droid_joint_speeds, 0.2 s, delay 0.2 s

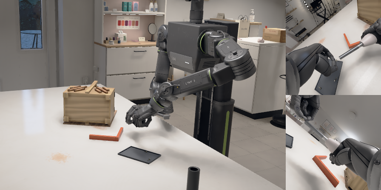R joints 7 2 -66 94 -72 -70 81, 438 79 70, 71 -3 -71, 71 -3 71, 0, tips 13 39 102, 17 47 104, 5 28 97, -11 39 103, -24 40 91. L joints 81 69 -113 118 46 -29 58, 454 219 94, -6 -21 -98, -95 32 -1, 0, tips 15 -34 90, 16 -45 91, 6 -38 53, -8 -36 47, -19 -35 43. Torso joints 731. Base. Camera 1152 1484 622, -47 -84 -26, -88 48 4

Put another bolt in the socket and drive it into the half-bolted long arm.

[0.01, -0.05, -0.01, -0.07, -0.02, 0.00, 0.02, 1.00, 0.000, 0.000, 0.000, 0.000, 0.000, 0.000, 0.000, 0.000, 0.000, 0.000, 0.000, 0.000, 0.000, 0.000, 0.000, 0.00, 0.00, 0.00, 0.00, 0.00, 0.00, 0.00, 1.00, 0.000, 0.000, 0.000, 0.000, 0.000, 0.000, 0.000, 0.000, 0.000, 0.000, 0.000, 0.000, 0.000, 0.000, 0.000, 0.000, 0.000, 0.000, 0.00]
